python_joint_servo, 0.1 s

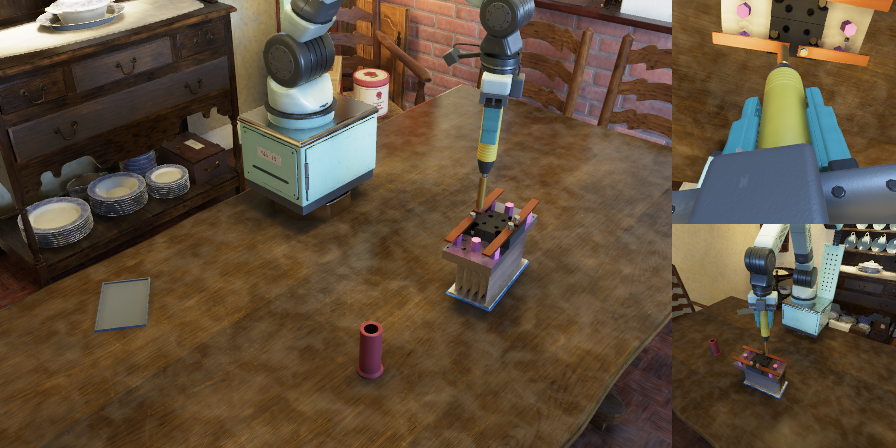R joints -4 22 4 103 -2 55 -19, 453 21 327, 0 -1 -100, 45 -89 0, 36. Camera 1024 -1010 877, -57 61 -55, 73 68 0
arm.servo_j([-0.065, 0.379, 0.063, 1.806, -0.036, 0.959, -0.323])
arm.gripper.move(0.036)

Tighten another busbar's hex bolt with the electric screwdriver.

arm.servo_j([-0.060, 0.383, 0.065, 1.813, -0.029, 0.946, -0.330])
arm.gripper.move(0.026)
